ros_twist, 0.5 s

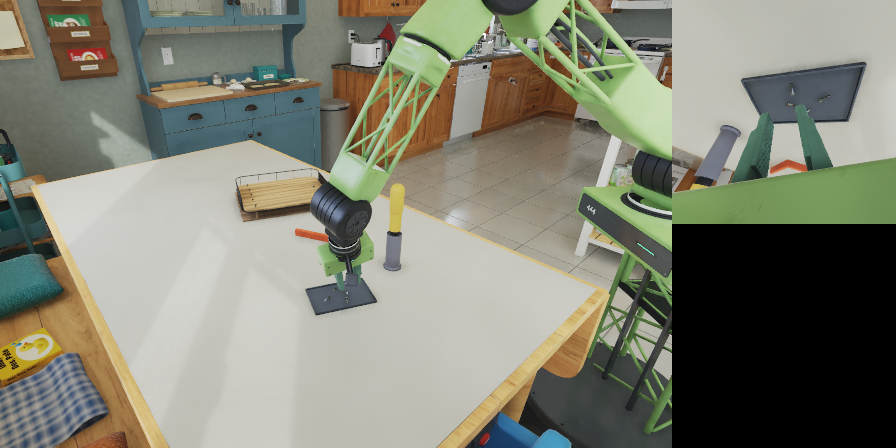R 844 123 43, -10 -33 -94, 93 30 -20, 30. Base. Camera 902 886 600, -3 -88 -47, -100 4 -1

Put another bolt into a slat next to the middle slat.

twist: {linear: {x: 0.000, y: -0.023, z: 0.005}, angular: {x: -0.53, y: -0.04, z: 0.39}}
gripper: {position: 0.030}
cmd_vel: {linear: {x: 0.000, y: 0.000}, angular: {z: 0.000}}
